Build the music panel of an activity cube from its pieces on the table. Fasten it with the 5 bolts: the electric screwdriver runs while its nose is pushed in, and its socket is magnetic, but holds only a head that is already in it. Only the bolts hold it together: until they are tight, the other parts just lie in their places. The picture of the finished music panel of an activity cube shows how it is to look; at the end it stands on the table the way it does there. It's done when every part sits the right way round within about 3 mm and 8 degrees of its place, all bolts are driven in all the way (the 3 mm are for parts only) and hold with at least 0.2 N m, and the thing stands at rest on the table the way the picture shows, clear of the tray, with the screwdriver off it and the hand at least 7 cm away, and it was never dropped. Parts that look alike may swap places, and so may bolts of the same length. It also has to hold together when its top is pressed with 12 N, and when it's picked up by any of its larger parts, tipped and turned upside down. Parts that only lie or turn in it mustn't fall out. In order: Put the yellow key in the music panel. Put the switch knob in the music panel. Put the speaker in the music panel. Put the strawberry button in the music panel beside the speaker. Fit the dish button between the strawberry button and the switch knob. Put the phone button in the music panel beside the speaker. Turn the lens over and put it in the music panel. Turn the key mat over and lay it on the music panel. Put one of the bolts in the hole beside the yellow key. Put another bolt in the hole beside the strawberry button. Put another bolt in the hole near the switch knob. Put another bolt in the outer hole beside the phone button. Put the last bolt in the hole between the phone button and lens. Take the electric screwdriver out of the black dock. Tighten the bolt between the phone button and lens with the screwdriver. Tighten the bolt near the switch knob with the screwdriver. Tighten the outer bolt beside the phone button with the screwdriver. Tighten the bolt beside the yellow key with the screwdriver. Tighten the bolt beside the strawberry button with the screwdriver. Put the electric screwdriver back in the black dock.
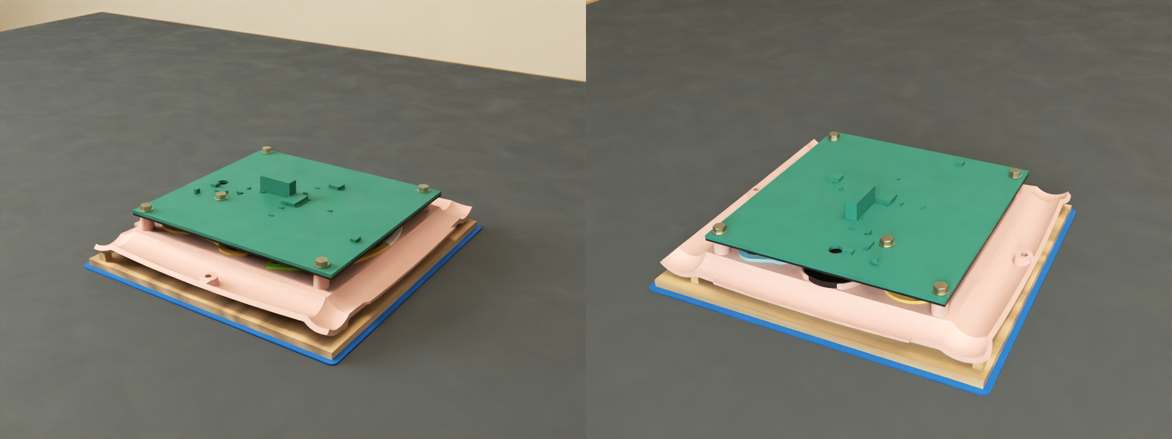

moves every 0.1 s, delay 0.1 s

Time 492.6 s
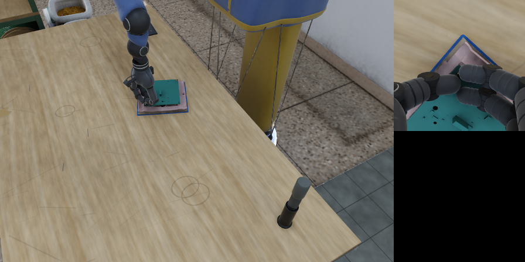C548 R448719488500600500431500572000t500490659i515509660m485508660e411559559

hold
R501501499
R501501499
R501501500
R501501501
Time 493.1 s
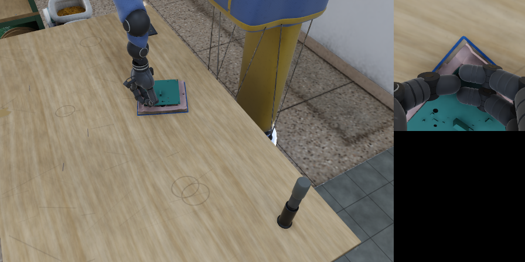C548 R448720488500600501431500572000t500490659i515509660m485508660e411560559

R501501501
hold
R502500500
hold
hold
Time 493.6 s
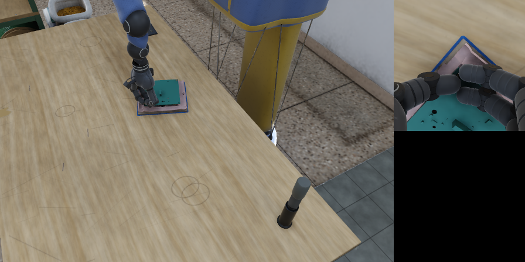C548 R448721488500600500431500572000t500490659i515509660m485508660e411561559

hold
hold
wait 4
Rt500499500i500501500m500501500
Rt500497500i500503500m500503500
Rt500496500i500504500m500504500
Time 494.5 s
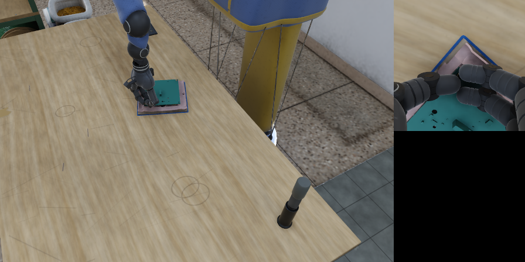C548 R448721488500600500431500572000t500489659i515509660m485508660e411561559

Rt500494500i500507500m500507500
Rt500495500m500506500
Rm500505500
hold
Rt500499500
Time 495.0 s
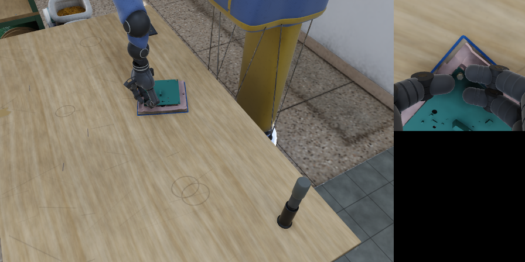C548 R448721488500600500431500572010t500483659i515516660m485516660e411561559

hold
hold
hold
hold
hold
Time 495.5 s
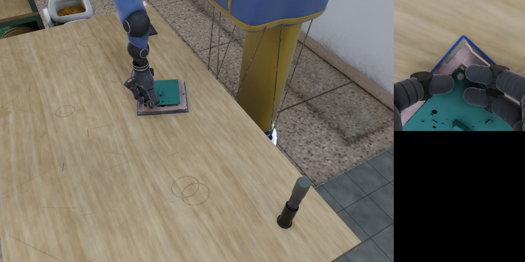C548 R448721488500600500431500572012t500482659i515516660m485516660e411561559

hold
hold
hold
hold
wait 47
R501494500
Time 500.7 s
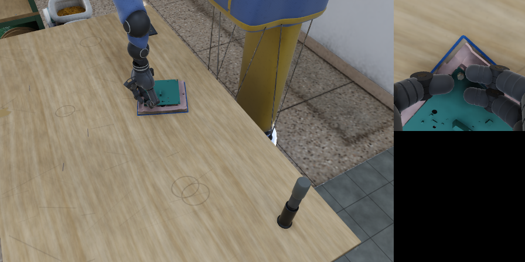C548 R448721488500600500431500572012t500482659i515516660m485516660e411561559

R501485501
R500482505500507500500
R499484510500518500500
R497489520500525500500
R494493533500529500500
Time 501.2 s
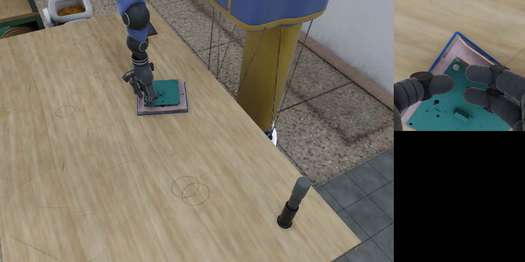C548 R448716490500600500437500578012t500482659i515516660m485516660e409557563

R493496541500528500500e478504537
R494498545500524500500
R495498546501522500500
R496498546501524500500e483503538
R496499546501527500500
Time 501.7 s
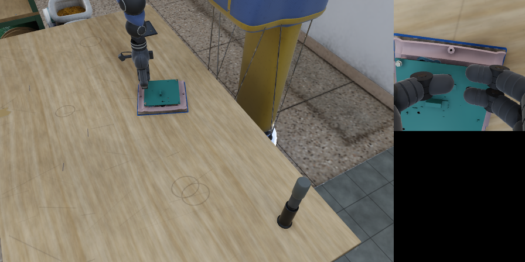C548 R444713513500600500487500599012t500482659i515516660m485516660e397559584

R495500545501529500500
R494499544501530500500e485506543
R492499545501531500500
R492499544500530500500e488505547
R492501545500530500500
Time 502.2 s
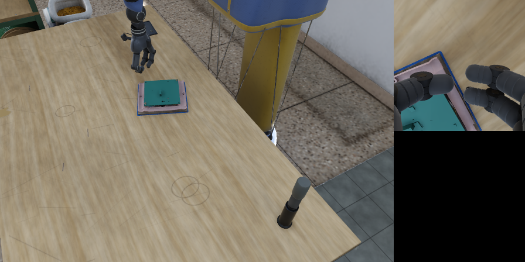C548 R440713539500600500543500590012t500482659i515516660m485516660e389562608

R491501546501531500500e492506550
R492500545501531500500
R493498545501530500500e496504553
R494498548501530500500t500501500i500499500
R495498549501531500500m500499500e501503558
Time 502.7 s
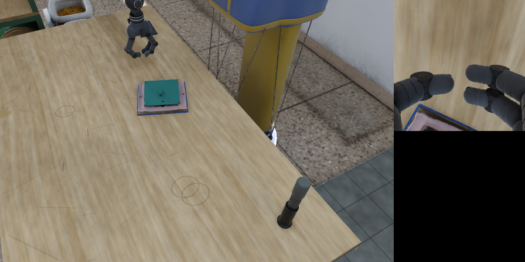C548 R435713564500600500586500551012t500482659i515516660m485516660e385564636

R496498548500530500500
R495498547501531500500e507503560
R493499545501530500500
R492499545501530500500e513505562
R494499546501530500500
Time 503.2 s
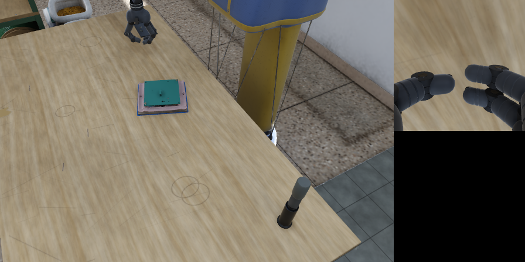C548 R431713591500600500600500493010t500483659i515516660m485516660e388566670

R494500545501531500500e520506562
R493501544501531500500
R492500543501530501500
R493501546501529501500e533511564
R494503547501529500500
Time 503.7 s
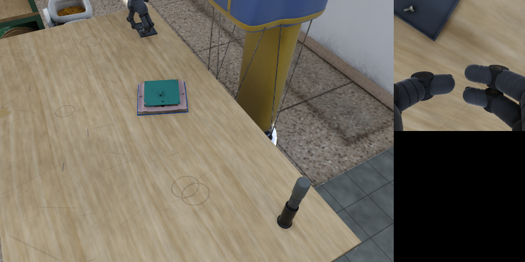C548 R427713617500600500579500438010t500483659i515516660m485516660e400570704

R495505545501529500500
R495509538501528500500
R495512529501525500500e532528541
R496511522501520501500e527529532
R498510518501515501500e522523525
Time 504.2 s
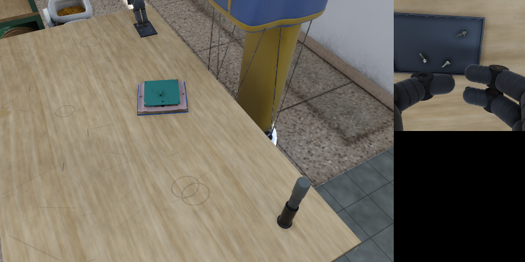C548 R423718639501600499536499407010t500483659i515516660m485516660e420581734

R499507510501509501500
R501503504
R501499500
R501498499500500500500
hold
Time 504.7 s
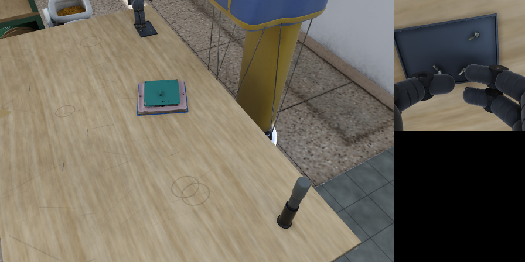C548 R422722645500600500521500402010t500483659i515516660m485516660e426587740

hold
hold
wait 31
R502499500500499500500
R502501499501496501500e499505499
R503503498503493501500e493507493
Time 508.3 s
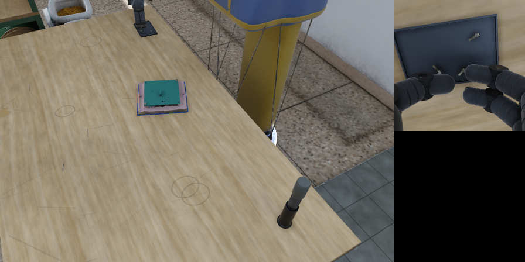C548 R423722645501600501522500403010t500483659i515515660m485516660e426587740

R503504497505491501500e489509489
R504506497505489502500e487510487
R504507498505488502500
R503506499504490502500e488505487
R503505499504492502500
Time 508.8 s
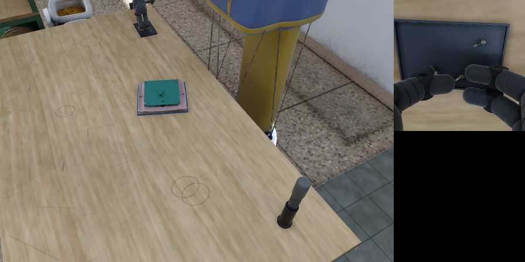C548 R424726644497600508541509409010t500483659i515516660m485516660e418591733

R502504499502495501500
R501505499e501507501
R501505500
hold
hold
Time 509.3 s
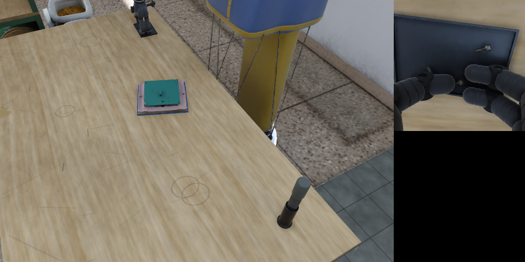C548 R424729644495599510546511412010t500483659i515516660m485516660e415593729

hold
hold
hold
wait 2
R502500500
Re503507504
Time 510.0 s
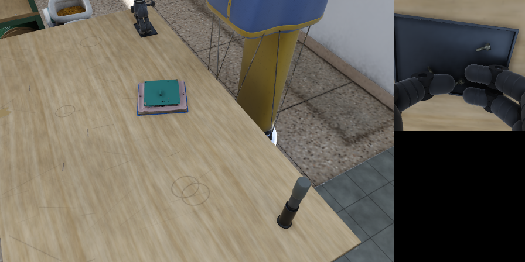C548 R424729644495599510546511412010t500483659i515516660m485516660e415593729

hold
hold
R501498499500500501500
hold
R501499500
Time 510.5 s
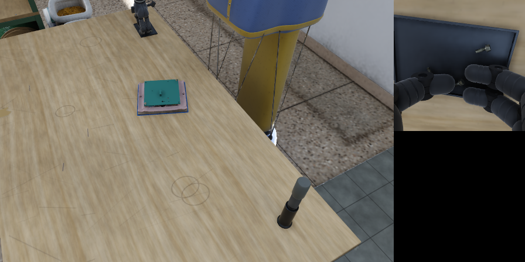C548 R424729644495599511546512412010t500483659i515516660m485516660e415594729

hold
hold
hold
Re504505504
R501499499e504508505
R502500500
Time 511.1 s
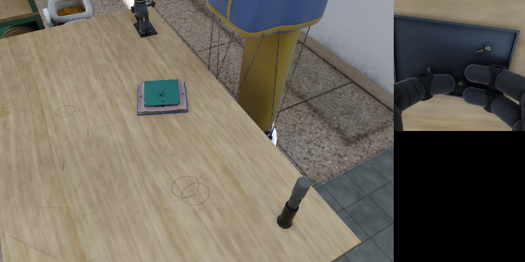C548 R424729644494599510546512412010t500483659i515516660m485516660e415594729

R502500500e504507506
hold
R501501499
R500501499
R501498500
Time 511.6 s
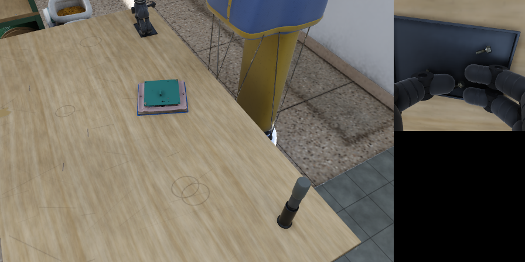C548 R424730644495599511546512412009t500483659i515515660m485515659e416597730

R501498500m500500501
hold
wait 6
Rt500505500i500495500m500495500
hold
Rt500505500i500495500m500495500
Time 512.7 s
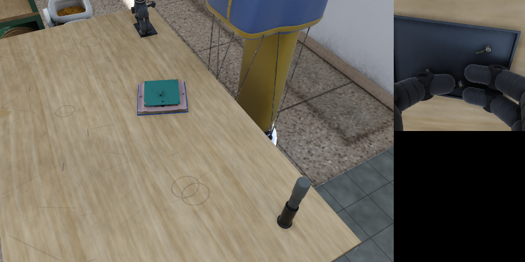C548 R424730644494599510546512412008t500484659i515514660m485514660e416597731

Rt500504500i500495500m500495500
R501499499t500504500i500496500m500496500
Rt500500499i500499500m500499500
R501499500t500502499i500498499m500498499
R501499500t500503498i500497498m500497498
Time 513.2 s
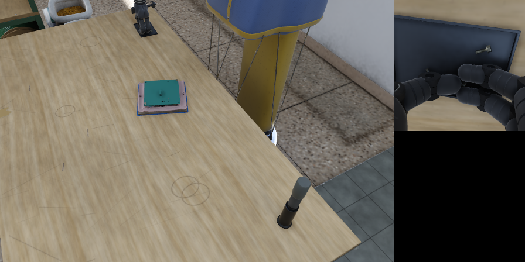C548 R424730644494599511546512412000t500490658i515508660m485508660e416597730

hold
Ri500498499
Rt500501500i500499500m500499500
Re510522512
hold
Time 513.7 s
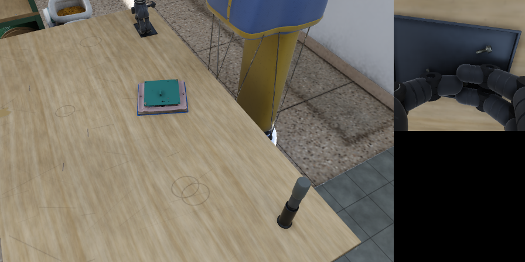C548 R424730644494599511546512412000t500492657i515506659m485506659e416597730

hold
hold
Rm500498499
R502498499
R502492498500498500500
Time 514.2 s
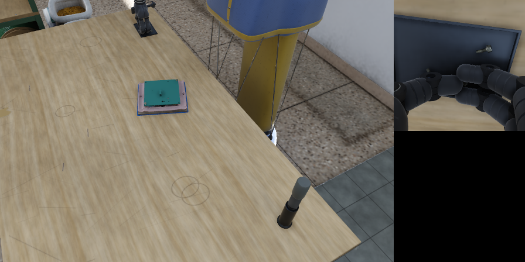C548 R424730644494599511546512412000t500492658i515506659m485506659e418602733

R502484495500496499500
R503476488500493499500
R505473481500489499500
R507476476499485498500
R509481474499483497500e487490483
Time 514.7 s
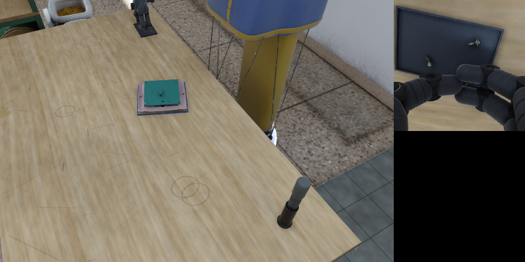C548 R425721639495599509556511418000t500492658i515506659m485505659e416599730

R510485468499483497500
R510486461499483497500
R512489457500484497500e471490454
R513493456500485498500
R513495454500485498500
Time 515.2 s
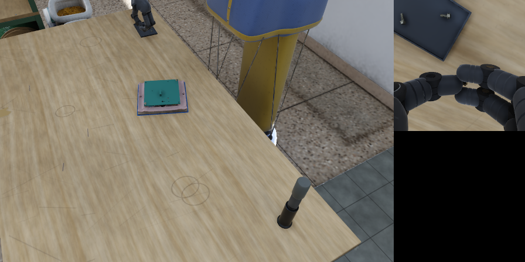C548 R430713620497600506580506440000t500492658i515506659m485505659e402593710

R513497453499485497500e476495447
R513498454499484497500
R513498455500483497500
R514500455500483497500e486500448
R513499453500483497500
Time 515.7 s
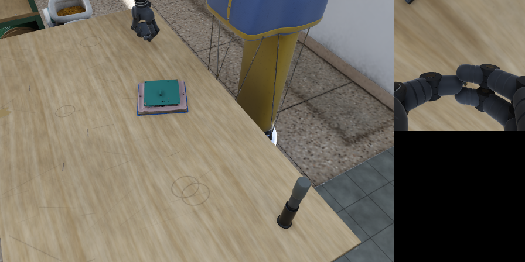C548 R437712595500600507594502467000t500492658i515506659m485505659e388590676

R513498454500483497500
R512498453500483497500e494497449
R511498453500483497500e498481442
R510498455501483498500e502479444
R511498454501483498500
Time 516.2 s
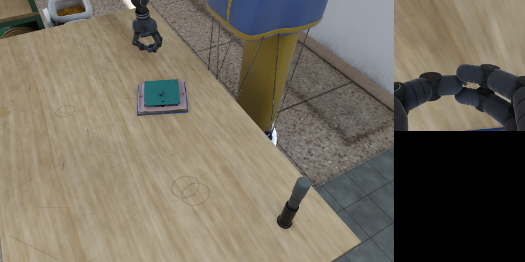C548 R443712568503600509600497500000t500492658i515506659m485505659e383585641

R512499455501483498500e505499451
R511498453501483498500
R511500453501483498500
R513500454501483498500e510499450
R515500454502483498500
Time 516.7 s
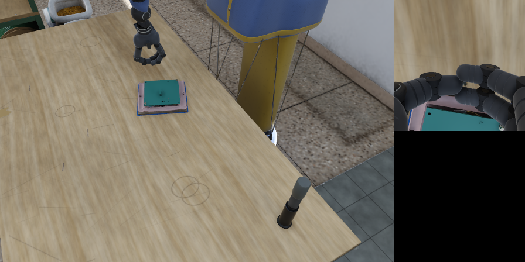C548 R449712543504599513594492533000t500492658i515506659m485505659e387583610

R515499455502483499500e521481444
R514500456501484499500e525477446
R512497454501485499500i500498499
R511499455501486499500
R509502462501487500500
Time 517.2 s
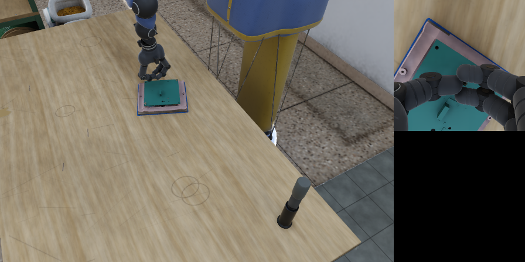C548 R456712517502598518579487560000t500492658i515506659m485505659e398575578

R508503470501488500500e519499468
R506504479501490500500
R505505487500492500500
R504503495500496500500
hold
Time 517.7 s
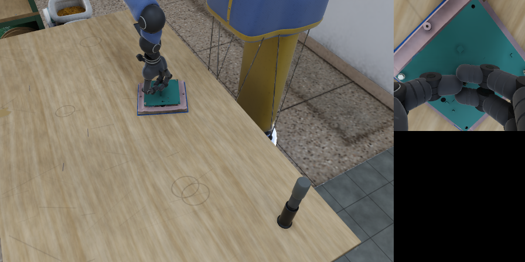C548 R459715502499598521564484575000t500492658i515506659m485505659e408576562

R501499500
hold
hold
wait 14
R502500500
R504505500500499500500
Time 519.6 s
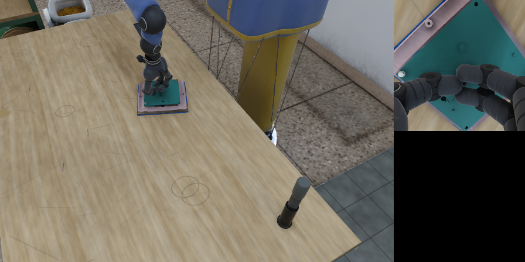C548 R459715502499598521563484576000t500492658i515506659m485505659e408576562

R505508501
R504507501
R503505500
hold
hold
